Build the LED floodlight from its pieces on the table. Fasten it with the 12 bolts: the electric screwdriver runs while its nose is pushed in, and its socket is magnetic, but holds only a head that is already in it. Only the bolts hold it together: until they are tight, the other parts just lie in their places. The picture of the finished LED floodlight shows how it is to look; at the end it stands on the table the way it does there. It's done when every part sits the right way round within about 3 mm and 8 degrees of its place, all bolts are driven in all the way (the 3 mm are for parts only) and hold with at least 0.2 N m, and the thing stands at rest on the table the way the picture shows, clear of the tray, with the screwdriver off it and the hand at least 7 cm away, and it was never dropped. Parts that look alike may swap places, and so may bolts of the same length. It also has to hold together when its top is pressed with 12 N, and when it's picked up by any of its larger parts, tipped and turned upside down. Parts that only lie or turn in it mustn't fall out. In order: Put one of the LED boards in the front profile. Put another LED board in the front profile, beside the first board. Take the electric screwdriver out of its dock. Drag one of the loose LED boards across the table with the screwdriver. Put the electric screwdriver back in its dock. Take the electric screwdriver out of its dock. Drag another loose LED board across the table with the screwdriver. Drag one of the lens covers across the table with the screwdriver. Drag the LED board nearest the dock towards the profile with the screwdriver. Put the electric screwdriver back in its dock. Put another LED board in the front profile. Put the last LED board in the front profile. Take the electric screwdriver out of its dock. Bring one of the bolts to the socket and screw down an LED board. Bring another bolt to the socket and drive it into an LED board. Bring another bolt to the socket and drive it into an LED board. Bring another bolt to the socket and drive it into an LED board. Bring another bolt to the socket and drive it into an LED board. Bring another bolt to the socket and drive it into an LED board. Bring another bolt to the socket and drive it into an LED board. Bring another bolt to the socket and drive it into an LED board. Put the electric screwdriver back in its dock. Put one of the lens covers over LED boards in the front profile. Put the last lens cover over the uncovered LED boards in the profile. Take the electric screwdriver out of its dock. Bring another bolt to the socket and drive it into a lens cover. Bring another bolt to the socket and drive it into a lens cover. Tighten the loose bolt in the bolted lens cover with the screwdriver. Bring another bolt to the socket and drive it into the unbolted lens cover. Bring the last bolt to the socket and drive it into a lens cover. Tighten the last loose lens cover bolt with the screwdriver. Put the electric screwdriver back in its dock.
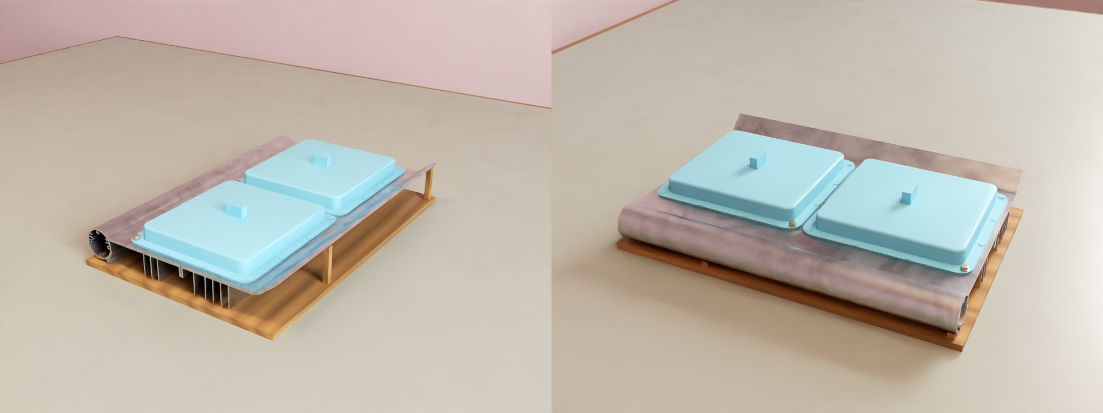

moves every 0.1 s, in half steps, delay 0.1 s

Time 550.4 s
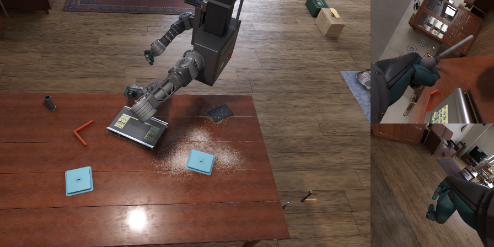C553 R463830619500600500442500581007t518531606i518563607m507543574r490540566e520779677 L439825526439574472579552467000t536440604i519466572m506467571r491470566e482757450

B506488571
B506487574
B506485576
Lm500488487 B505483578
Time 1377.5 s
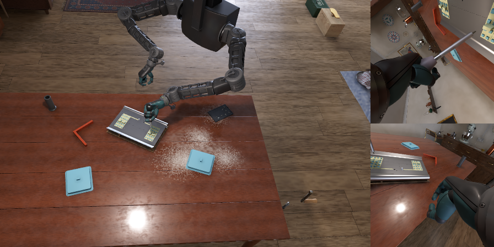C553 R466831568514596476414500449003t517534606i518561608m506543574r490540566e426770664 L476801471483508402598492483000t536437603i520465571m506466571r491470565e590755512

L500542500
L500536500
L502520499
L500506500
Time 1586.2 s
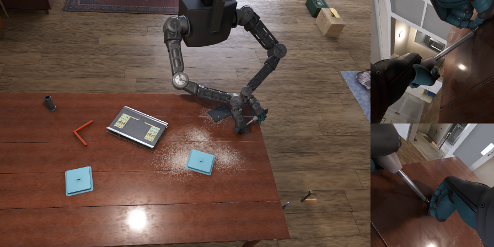C553 R618856502501600500543499410000t517541606i520550607m506545563r490543556e519793543 L658849516559573465489550586000t536437603i520465570m506467570r491469565e680786619

Lr499488487
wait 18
Lr500488487
hold
hold
hold
Lr499488487
Li501492485
hold
hold
hold
hold
L498502501
L497502499r498488487
hold
L497502499
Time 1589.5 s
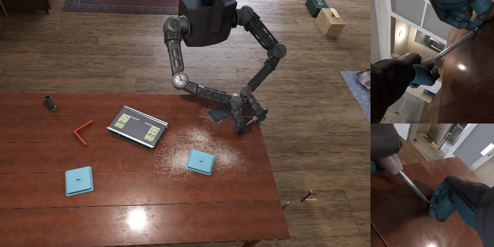C553 R619856502501600500543499410000t517541606i520550607m506545563r490543556e519793543 L658849516558573465488550586000t536437603i520465570m506467570r491469565e680786618

L496502497
L495500498i501491486m499486490
L496500500
L496500500
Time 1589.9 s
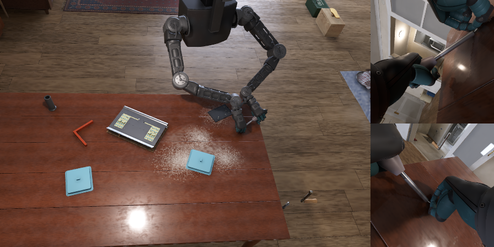C553 R619856502501600500543499410000t517541606i520550607m506545563r490543556e519793543 L657849516558574465488550586000t536437603i519465570m505467570r491469565e680787618

L496500500r499488487
L495498498
L495496498
hold
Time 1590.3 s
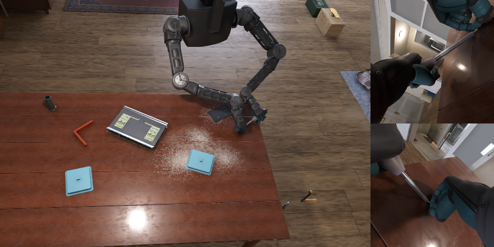C553 R619856502501600500543499410000t517541606i520550607m506545563r490543556e519793543 L656849516558573466488550586000t536437603i519465570m505467570r491469565e680787618

L501498502
L504500503i502491486
L505502504r500488487
L506502506m500487489
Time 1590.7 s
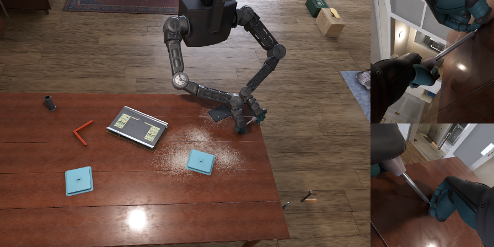C553 R619856502501600500543499410000t517541606i520550607m506545563r490543556e519793543 L656849516559573465489550586000t536437603i520465570m505467570r491469565e680787618

L503502505
L500502500
L497502499m500486490
L495502498
L496500500
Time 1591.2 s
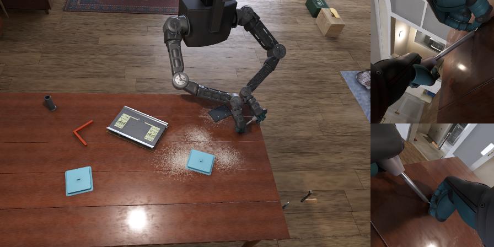C553 R619856502501600500543499410000t517541606i520550607m506545563r490543556e519793543 L657849516558573465488550586000t536437603i520465570m505467570r491469565e680787618

L497496499r499488487
L500494500
hold
L502498499i501491486
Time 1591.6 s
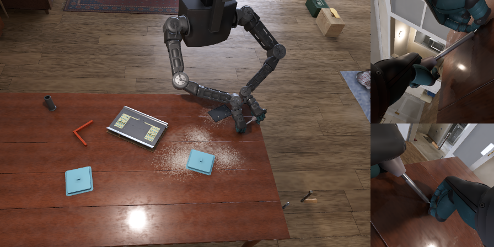C553 R619856502501600500543499410000t517541606i520550607m506545563r490543556e519793543 L656849516559573466489550586000t536437603i520465570m506467570r491469565e680787618

L503502501
L505504502
L506504503
L505502502r498488487
